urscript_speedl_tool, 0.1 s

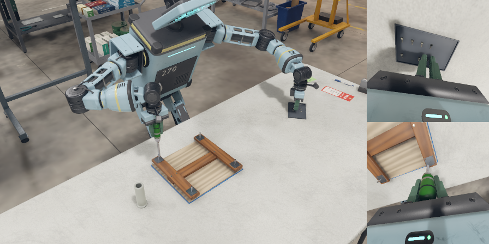R -161 941 1176, 0 100 0, -86 0 -51, 31. L 578 1090 1546, 0 100 0, -24 0 -97, 9. Base. Camera 1122, -3 60 80, 100 4 0

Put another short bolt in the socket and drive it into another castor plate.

speedl(in_tool([0.000, 0.000, 0.006, 0.00, 0.00, 0.00]), a=5) # right
rq_move(255) # right
speedl(in_tool([0.003, 0.003, 0.027, 0.00, 0.00, -0.10]), a=5) # left
rq_move(233) # left
set_base([0.000, 0.000, 0.00])
